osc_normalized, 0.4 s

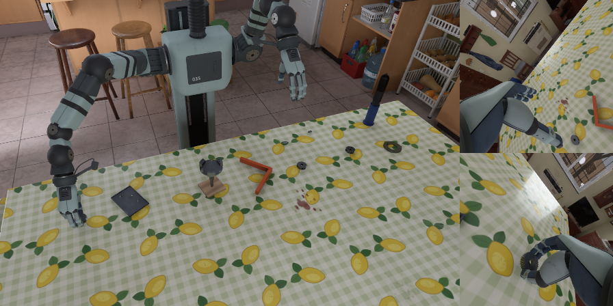R 562 -545 48, 0 0 -100, 99 -14 0, 31, tips 14 18 104, 20 63 105, 6 62 105, -8 36 47. L 550 137 362, 0 0 -100, -100 0 0, 81, tips 13 10 103, 18 -89 104, 3 -89 105, -11 -90 102. Base. Camera 1289 -321 882, -69 26 -68, 34 94 1

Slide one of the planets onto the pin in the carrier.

[-0.008, 0.424, 0.124, -0.004, -0.003, 0.446, 0.59, 0.000, 0.000, 0.000, 0.000, 0.000, 0.000, 0.000, 0.000, 0.000, 0.000, 0.000, 0.000, 0.000, 0.002, 0.000, 0.000, 0.000, 0.000, -1.00, 0.000, 0.000, 0.000, 0.000, 0.000, 0.000, 0.000, 0.000, 0.000, 0.000, 0.000, 0.000, 0.000, 0.000, 0.000]
